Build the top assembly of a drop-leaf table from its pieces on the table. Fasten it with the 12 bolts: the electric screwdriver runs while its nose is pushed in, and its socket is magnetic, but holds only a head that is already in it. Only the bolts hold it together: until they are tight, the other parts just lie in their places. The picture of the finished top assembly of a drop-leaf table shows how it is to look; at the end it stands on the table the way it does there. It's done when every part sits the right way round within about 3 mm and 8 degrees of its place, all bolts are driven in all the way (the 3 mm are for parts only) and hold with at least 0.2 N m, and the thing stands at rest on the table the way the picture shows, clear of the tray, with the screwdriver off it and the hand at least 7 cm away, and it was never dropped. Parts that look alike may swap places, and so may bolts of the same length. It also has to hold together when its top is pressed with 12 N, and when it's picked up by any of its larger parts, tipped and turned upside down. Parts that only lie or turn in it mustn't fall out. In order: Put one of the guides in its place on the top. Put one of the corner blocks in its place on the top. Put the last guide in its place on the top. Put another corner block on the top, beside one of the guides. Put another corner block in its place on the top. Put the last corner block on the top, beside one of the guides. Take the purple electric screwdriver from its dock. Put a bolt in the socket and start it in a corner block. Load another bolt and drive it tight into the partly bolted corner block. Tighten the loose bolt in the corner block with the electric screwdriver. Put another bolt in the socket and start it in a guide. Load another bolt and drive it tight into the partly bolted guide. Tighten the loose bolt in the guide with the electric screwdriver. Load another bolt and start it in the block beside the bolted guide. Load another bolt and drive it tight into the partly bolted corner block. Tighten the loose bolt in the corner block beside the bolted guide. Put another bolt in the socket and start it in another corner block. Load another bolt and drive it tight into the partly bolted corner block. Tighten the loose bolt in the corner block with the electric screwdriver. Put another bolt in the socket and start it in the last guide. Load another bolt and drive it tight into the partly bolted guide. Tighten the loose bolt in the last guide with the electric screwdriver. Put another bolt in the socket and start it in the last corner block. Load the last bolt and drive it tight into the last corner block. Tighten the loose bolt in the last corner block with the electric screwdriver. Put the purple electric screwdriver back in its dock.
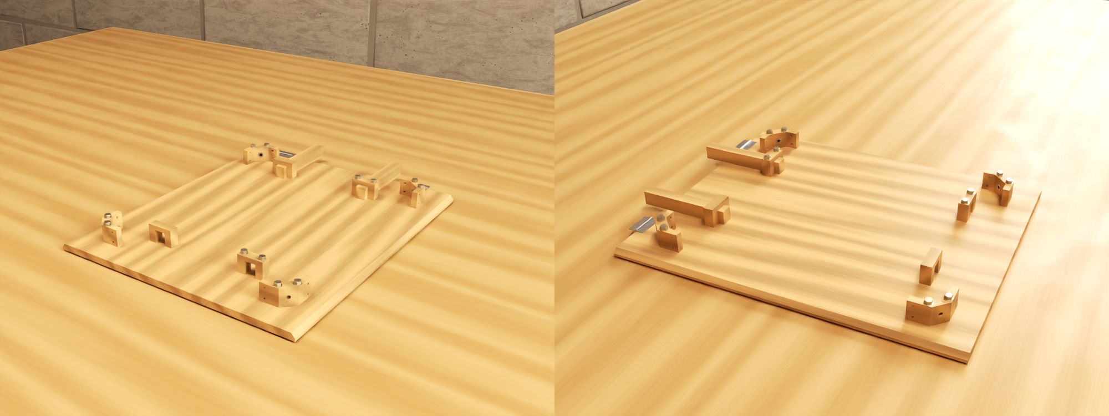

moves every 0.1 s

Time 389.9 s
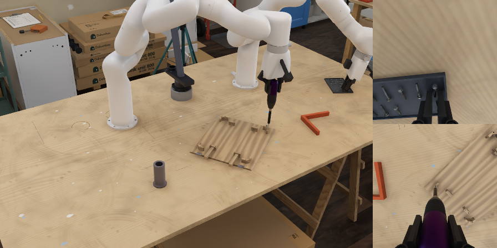C532 R583692616501600501405501468035e477617625 L690737705474597502489499401007e615623694

R500501500 L500501500
L500502500
R500500499 L500502500
R500500499 L500502500
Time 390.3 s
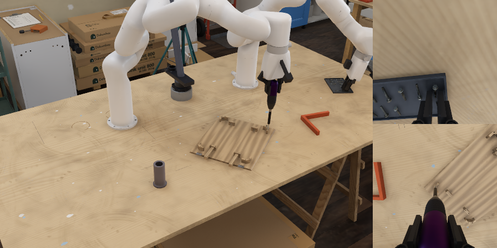C532 R583692616501600501405501468035e477617625 L690737705474597502489499401007e615623694

R499501500 L500503499
R499501500
R499501500
L499503500
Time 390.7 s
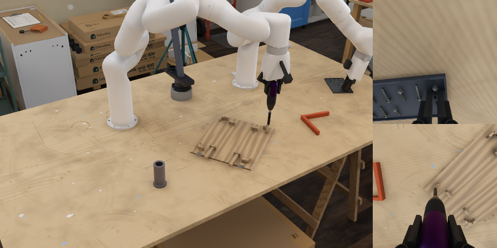C532 R583693616501600501405501468035e477617625 L690738705474597502489499401007e615623694

R500499500
hold
hold
hold
hold
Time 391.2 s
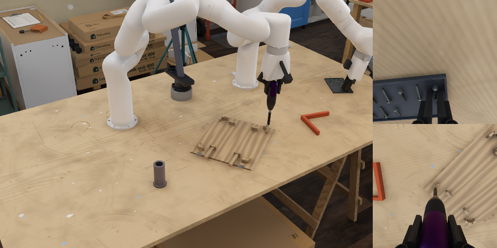C532 R583693616501600501405501468035e477617625 L690738705474597502489499401007e615623694

L499503499
hold
hold
L499503499
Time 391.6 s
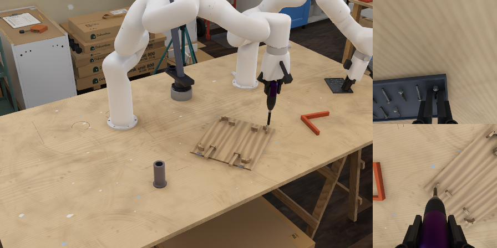C532 R583693616501600501405501468035e477617625 L690738705474597502489499401007e615623694

hold
hold
hold
hold
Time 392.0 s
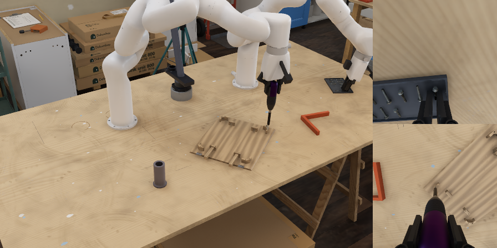C532 R583693616501600501405501468035e477617625 L690738705474597502489499401006e615623694

hold
hold
hold
hold
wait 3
